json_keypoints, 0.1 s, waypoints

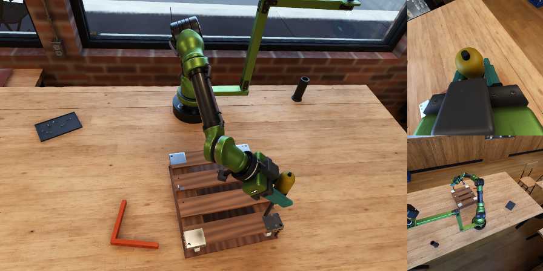R 539 165 215, 21 79 -58, 96 -27 0, 40. Camera 837 -120 778, -66 14 -74, 12 99 8
{"arm": {"points": [513.0, 71.0, 284.9, 509.7, 173.4, 215.6, 567.7, 157.5, 215.4]}}

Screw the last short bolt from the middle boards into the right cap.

{"arm": {"points": [511.3, 71.2, 283.9, 517.5, 171.4, 214.6, 559.8, 159.1, 214.5]}}
